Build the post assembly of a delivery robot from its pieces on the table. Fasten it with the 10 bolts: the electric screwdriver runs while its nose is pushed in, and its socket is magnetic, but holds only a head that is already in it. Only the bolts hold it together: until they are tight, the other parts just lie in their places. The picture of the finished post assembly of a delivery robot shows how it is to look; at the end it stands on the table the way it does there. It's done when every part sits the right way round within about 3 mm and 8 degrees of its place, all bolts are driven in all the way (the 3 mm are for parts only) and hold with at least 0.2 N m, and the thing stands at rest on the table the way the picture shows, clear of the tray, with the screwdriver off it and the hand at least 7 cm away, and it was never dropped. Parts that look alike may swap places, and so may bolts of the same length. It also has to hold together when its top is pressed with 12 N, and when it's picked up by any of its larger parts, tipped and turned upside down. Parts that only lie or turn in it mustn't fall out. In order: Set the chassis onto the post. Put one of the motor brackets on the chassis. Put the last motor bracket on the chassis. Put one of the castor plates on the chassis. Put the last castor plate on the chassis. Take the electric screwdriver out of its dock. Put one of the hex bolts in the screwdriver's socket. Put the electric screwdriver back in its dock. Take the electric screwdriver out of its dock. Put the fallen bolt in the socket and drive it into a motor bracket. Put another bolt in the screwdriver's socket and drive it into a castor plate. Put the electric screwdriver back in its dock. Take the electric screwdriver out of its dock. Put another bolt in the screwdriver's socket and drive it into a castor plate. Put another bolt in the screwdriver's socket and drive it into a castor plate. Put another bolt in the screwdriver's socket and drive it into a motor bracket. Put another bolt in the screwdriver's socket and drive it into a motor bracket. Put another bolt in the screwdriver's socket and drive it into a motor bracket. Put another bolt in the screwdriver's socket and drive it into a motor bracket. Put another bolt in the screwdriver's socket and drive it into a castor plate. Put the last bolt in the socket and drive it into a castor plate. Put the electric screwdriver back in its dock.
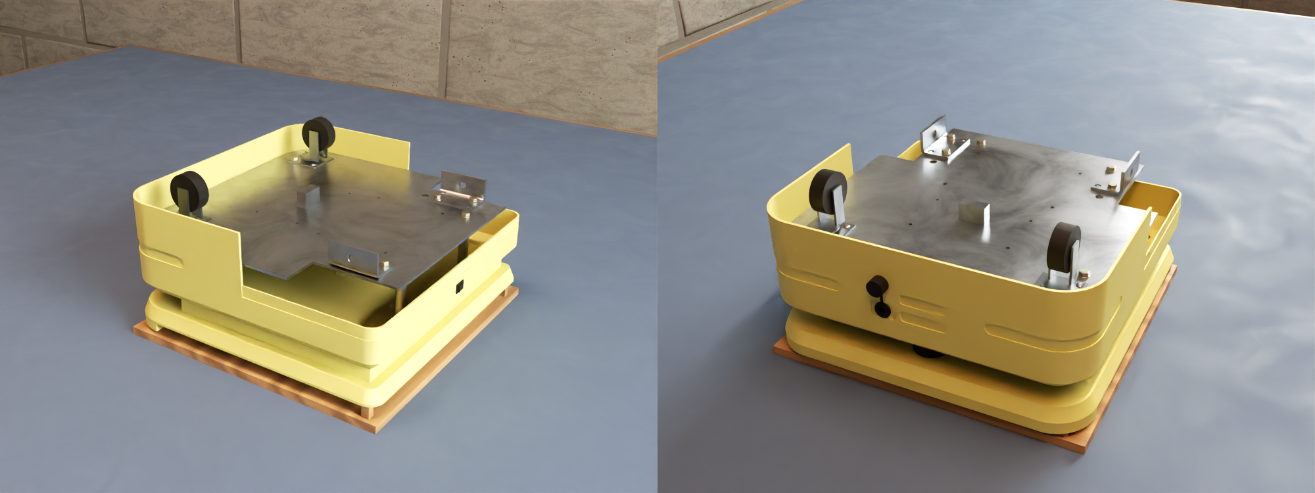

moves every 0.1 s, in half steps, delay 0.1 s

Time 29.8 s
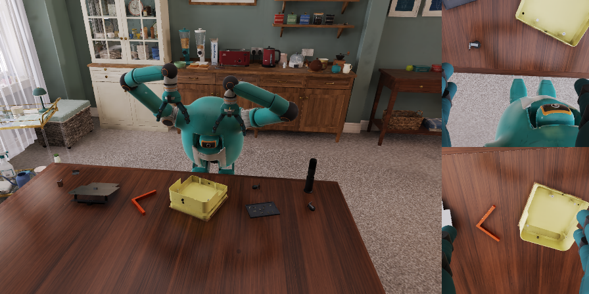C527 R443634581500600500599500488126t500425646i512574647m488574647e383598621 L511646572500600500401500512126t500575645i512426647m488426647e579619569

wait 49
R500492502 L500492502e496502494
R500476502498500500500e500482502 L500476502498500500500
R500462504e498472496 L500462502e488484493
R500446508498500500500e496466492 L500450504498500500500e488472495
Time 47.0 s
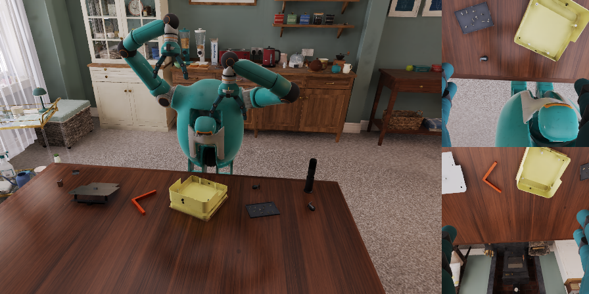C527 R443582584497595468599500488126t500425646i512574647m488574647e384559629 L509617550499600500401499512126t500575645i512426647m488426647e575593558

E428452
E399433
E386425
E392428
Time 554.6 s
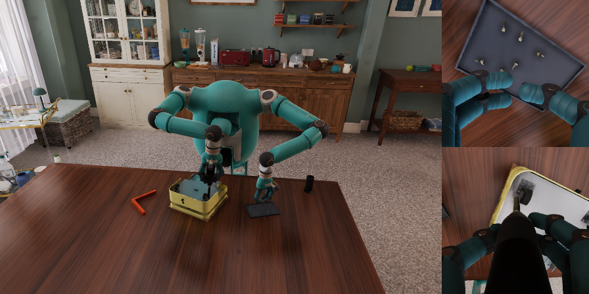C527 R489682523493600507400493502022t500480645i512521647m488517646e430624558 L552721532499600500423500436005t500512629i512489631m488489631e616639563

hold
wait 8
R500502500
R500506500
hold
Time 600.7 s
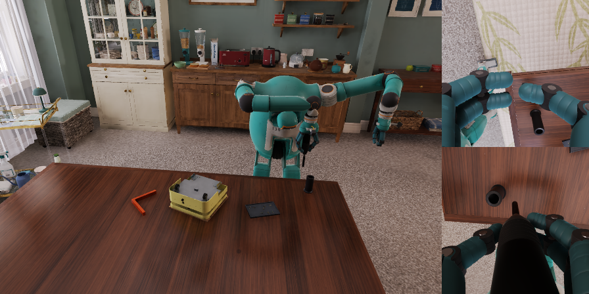C527 R605668569499600498400498498023t500480645i512520646m488520646e534614585 L695664574500600500473500404005t500512629i512489631m488489631e730599640

B503467501
B502470500
Rm500474489 B502474500
B502478500
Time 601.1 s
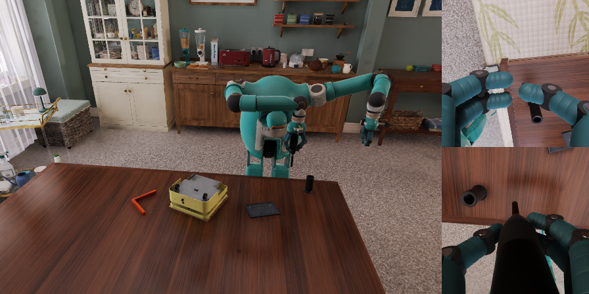C527 R590668570499600498400499498023t500480645i512520646m488520646e520614585 L681664574500600500473500404005t500512629i512489631m488489631e716599641

B502484500
B501491500
B500496500
B501497500
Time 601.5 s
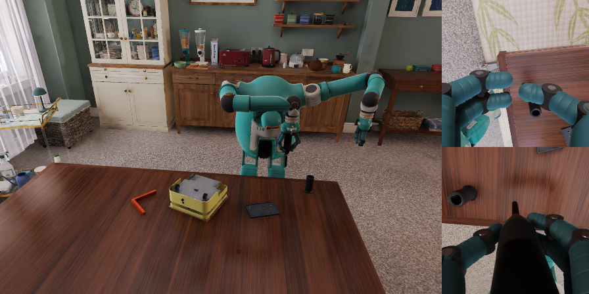C527 R584668570499600498400499498023t500480645i512520646m488520647e512614585 L674664574500600500473500404005t500512629i512489631m488489631e708599641

B504493500
B508488500
B511483500
B513478500
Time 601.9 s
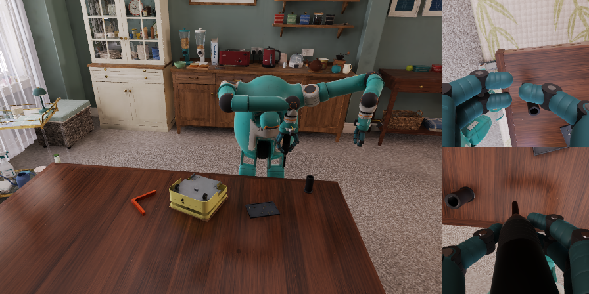C527 R581668568498600498400498498023t500480645i512520646m488520647e509614584 L671664572499600500473500404005t500512629i512489631m488489631e705599639

B514474500
B516471500
B518469500
B520467500
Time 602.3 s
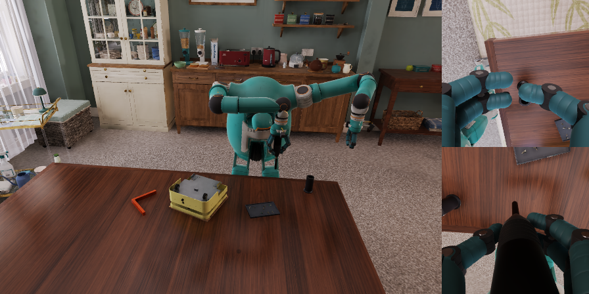C527 R568668562498600498400498498023t500480645i512520646m488520647e498614578 L659664567500600500473500404005t500512629i512489631m488489631e693599634

B521465500
B521464500
B521464500
B521463500
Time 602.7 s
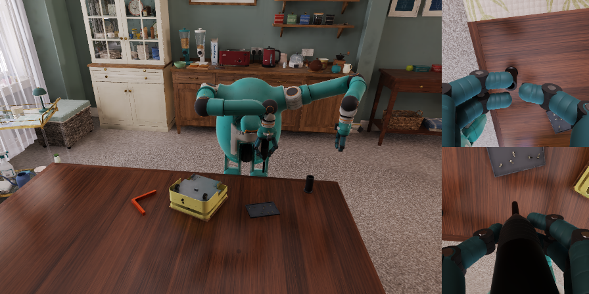C527 R552668554499600498400499498023t500480645i512520646m488520647e481614571 L642664559500600500473500404005t500512629i512489631m488489631e677599627

B521464500
Rt500531484 B520466500
B519468500
B517471500
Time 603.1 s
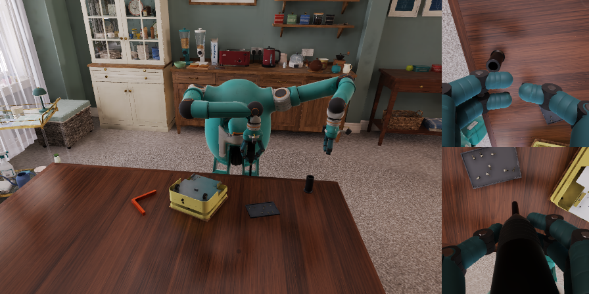C527 R535668547499600498400499498023t500480645i512520646m488519647e465614563 L625664551500600500473500404005t500512629i512489631m488489631e661599619

B515474500
B513477500
B511481500
B509486500
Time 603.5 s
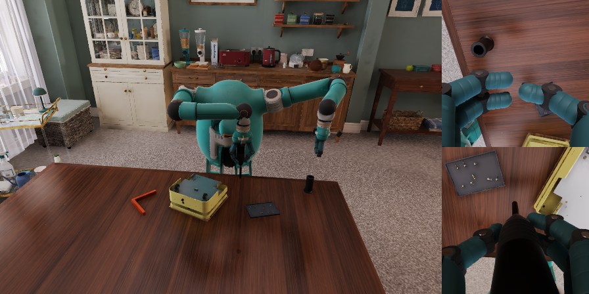C527 R523668542499600498400499498023t500480645i512520646m488519647e452614557 L614664546500600500473500404005t500512629i512489631m488489631e648599613

B506490500
B503495500
hold
hold
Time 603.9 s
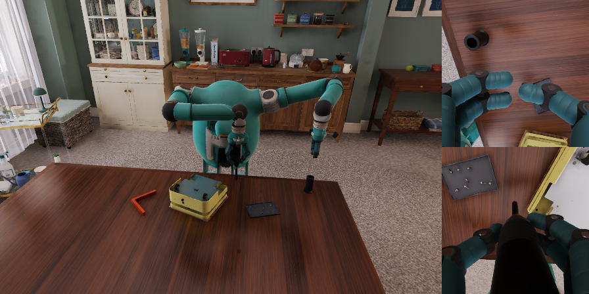C527 R519668540499600498400499498023t500480645i512520646m488519647e447614555 L610664544500600500473500404005t500512629i512489631m488489631e643599611

hold
hold
hold
hold
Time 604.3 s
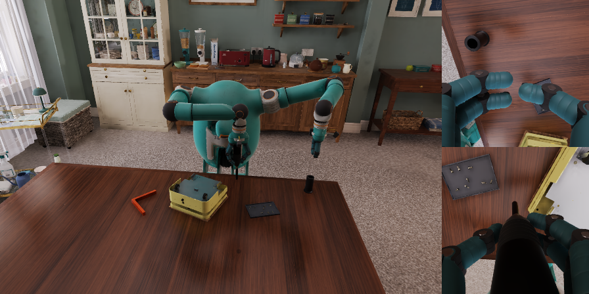C527 R520668540499600498400499498023t500480645i512520646m488519647e447614555 L610664544500600500473500404005t500512629i512489631m488489631e643599611

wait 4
E496499
E476496
E445492
E413487
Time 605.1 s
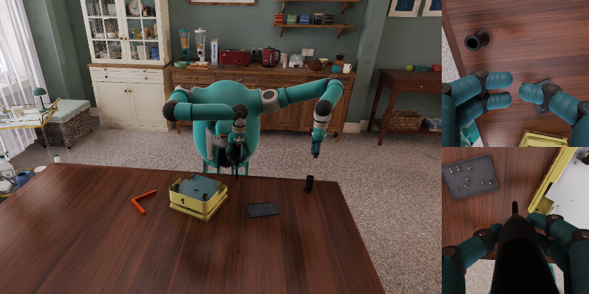C527 R520668540499600498400499498023t500480645i512520646m488519647e447614555 L610664544500600500473500404005t500512629i512489631m488489631e643599611

E392484
E389483
E406486
E437490
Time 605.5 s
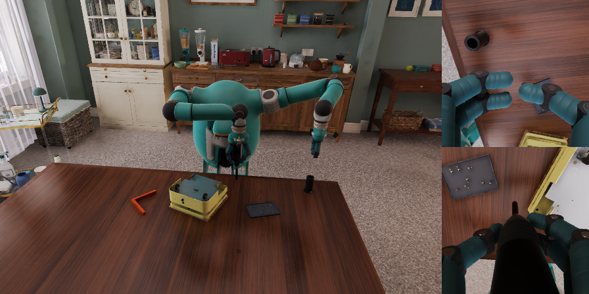C527 R520668540499600498400499498023t500480645i512520646m488519647e447614555 L610664544500600500473500404005t500512629i512489631m488489631e643599611

hold
hold
hold
hold
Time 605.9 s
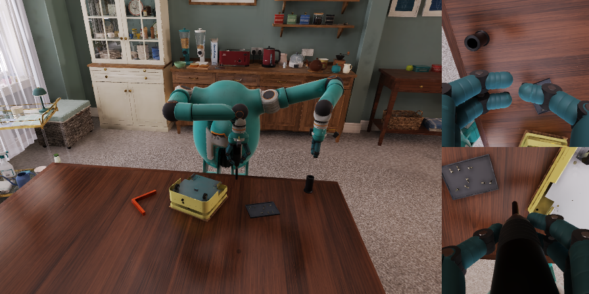C527 R520668540499600498400499498023t500480645i512520646m488519647e447614555 L610664544500600500473500404005t500512629i512489631m488489631e643599611

hold
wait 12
R491496505 L495508496500496500500
R477494512m500474488 L486518487500488500500
R455490521501502502500 L472534476503478501500
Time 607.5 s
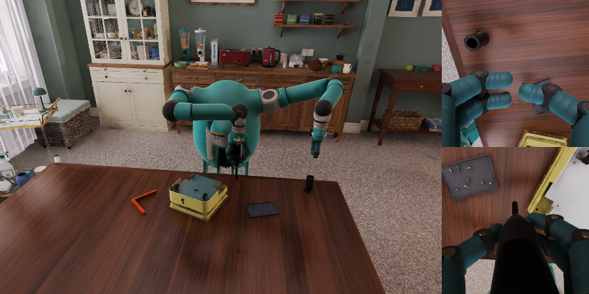C527 R519668540499600498400499498023t500480645i512520646m488519647e447614555 L610665544500600500474500403005t500512629i512489631m488489631e643599610

R432488530503502501500 L456548466503466501500
R418488537503502501500 L445560463503458501500
R413488540503502501500 L440564466503458501500
R412488543504502503500 L434564468502460499500
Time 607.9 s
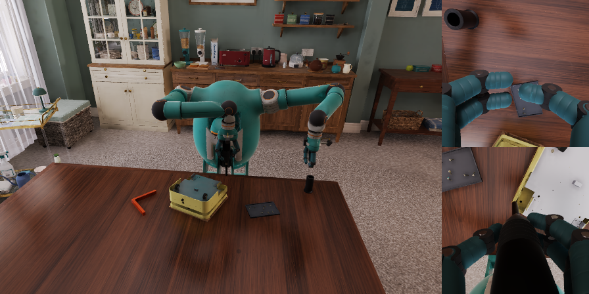C527 R506666546498600499400498499023t500480645i512520646m488519647e433613557 L601675537499600502497502400005t500512629i512489631m488489631e642606598

R415486541504502503500 L434564471500460500500
R430486534504502503500 L431564475500460500500
R451490523 L426562479501460497500
R475494513 L426560484501462497500
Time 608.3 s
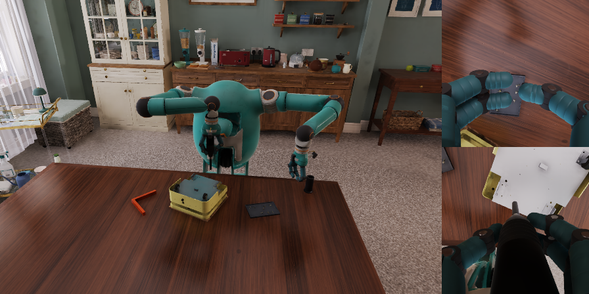C527 R488663555497600501400497500022t500480645i512520646m488519647e415612563 L586689531498600503528504404005t500512629i512489631m488489631e637618583

R491498505 L426556486499464498500e461540446
L422556493499464498500
L421556495497464499500
L422556502497464499500
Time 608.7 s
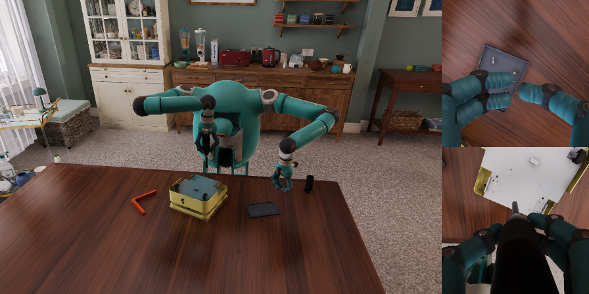C527 R484663557497600501400497501022t500480645i512520646m488519647e412612565 L569702528499600503553503416005t500512629i512489631m488489631e628628570

L422550506497466499500
R500498500500502500500 L422548511497466499500
L423548512497468499500
L434542511497474499500
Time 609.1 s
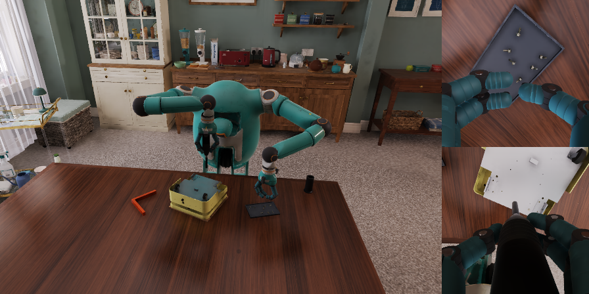C527 R484663557497600501400497501022t500480645i512520646m488519647e412612565 L552714529499600502574502433005t500512629i512489631m488489631e617638562

L451528509497482499500
Ri500474488 L473514505498490501500
hold
hold
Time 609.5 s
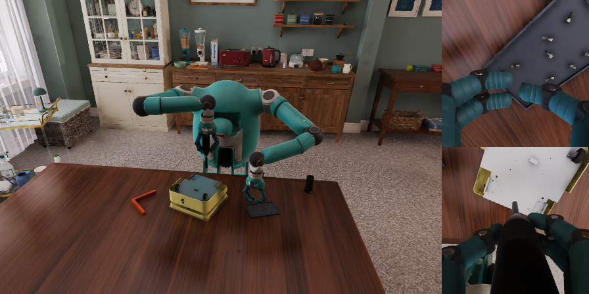C527 R484663557497600501400497501022t500480645i512520646m488519647e412612565 L541720531500600500583500444005t500512629i512489631m488489631e609645558

L500498500
hold
hold
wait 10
L500504500499502503500
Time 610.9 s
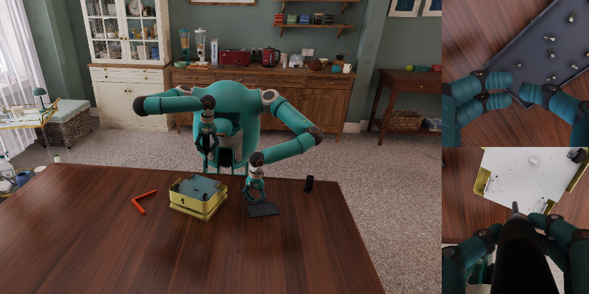C527 R484663557497600501400497501022t500480645i512520646m488519647e412612565 L541720531499600500583501444005t500512629i512489631m488489631e609645558

L501512502500506504500
L501524502498510505500e506506504
L501538502498510505500
L501538502500508504500
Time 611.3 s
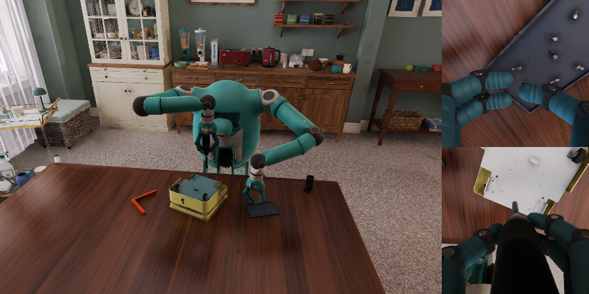C527 R484663557497600502400497501022t500480645i512520646m488519647e412612564 L541726531496600500579503439005t500512629i512489631m488489631e610647559

L500526500
Rt500531485 L499518498
R500498500 L500514500
L501508502
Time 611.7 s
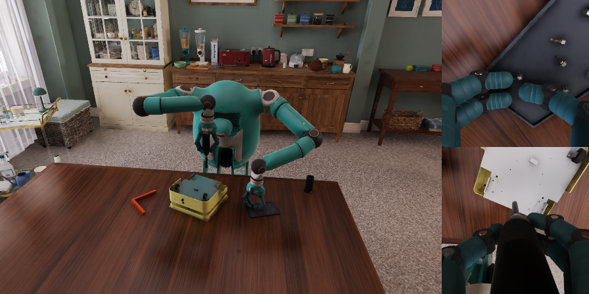C527 R484663557497600501400497501022t500480645i512520646m488519647e412612565 L541730531495600500578504438005t500512629i512489631m488489631e610649559

hold
L500500500
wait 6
L500502500
hold
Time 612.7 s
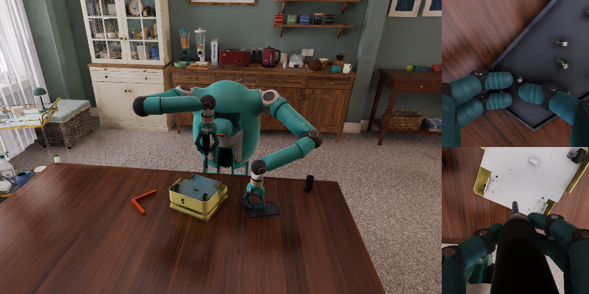C527 R484663557497600501400497501022t500480646i512520646m488519647e412612565 L541731531495600500578504438005t500512629i512489631m488489631e610650559

hold
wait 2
L500502500
Lt500495500i500505500m500505500
hold
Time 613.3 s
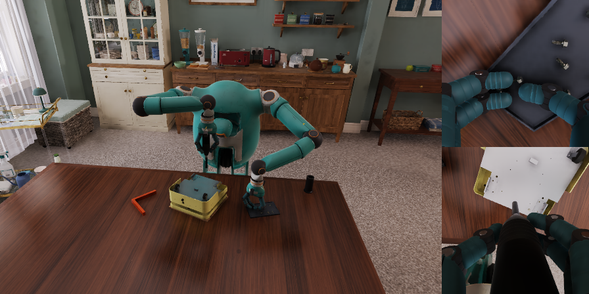C527 R484663557497600501400497501022t500480646i512520646m488519647e412612565 L541731531495600500578504438005t500512629i512489631m488489630e609650559

Lt500495500i500505500m500505500
Lt500500499i500501499m500501499
L500502500t500498499i500502499m500502499
Lt500498499i500502499
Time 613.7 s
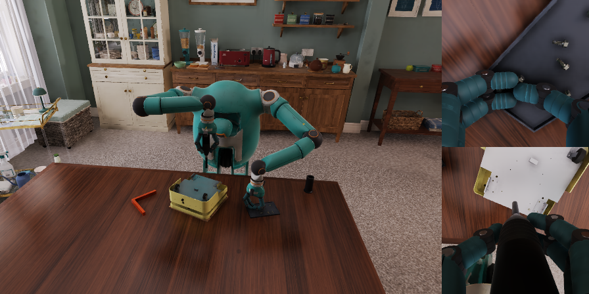C527 R484663557497600501400497501022t500480646i512520646m488519647e412612565 L541731531495600500578504438000t500507629i512494631m488494630e609650559

Li500502499
hold
hold
L500502500
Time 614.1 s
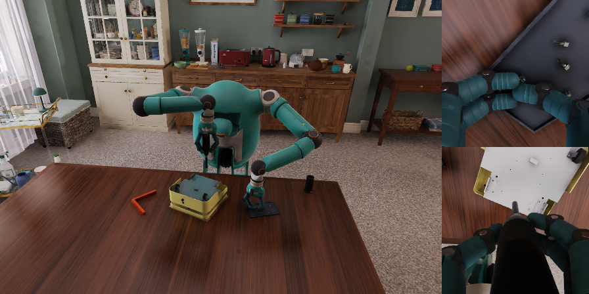C527 R484663557497600501400497501022t500480646i512520646m488519647e412612565 L541731531495600500578504438000t500506629i512495630m488495630e609650559

hold
hold
hold
hold
